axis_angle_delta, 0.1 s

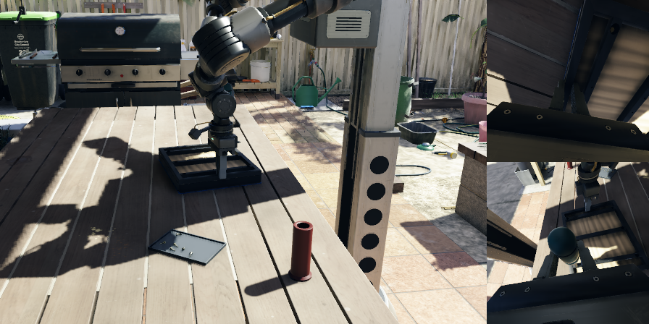R 351 -104 201, -20 75 -63, 97 26 0, 36. L 383 166 46, 0 0 -100, 25 -97 0, 13. Base. Camera 453 1439 543, -10 -93 -34, -99 10 2

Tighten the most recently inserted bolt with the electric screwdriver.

right position: -0.1 0.0 -1.1; gripper: 0.0
left position: 0.0 0.0 0.2; rotation: -0.02 -0.98 -0.19 0.1; gripper: 0.0
base: 0.0 0.0 0.0
